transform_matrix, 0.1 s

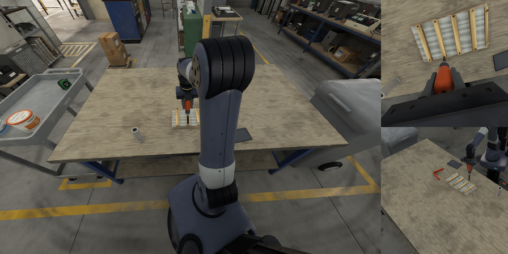R 489 -82 192, -1 0 -100, -31 -95 0, 34. Base. Camera 8 122 688, 55 -25 -80, -42 -91 0
matrix: 0.951 -0.309 -0.006 0.489 -0.309 -0.951 -0.002 -0.082 -0.005 0.004 -1.000 0.192; gripper: 0.034
base: 0.000 0.000 0.000

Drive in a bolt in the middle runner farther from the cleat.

matrix: 0.951 -0.309 -0.001 0.490 -0.309 -0.951 0.001 -0.083 -0.001 -0.001 -1.000 0.188; gripper: 0.024
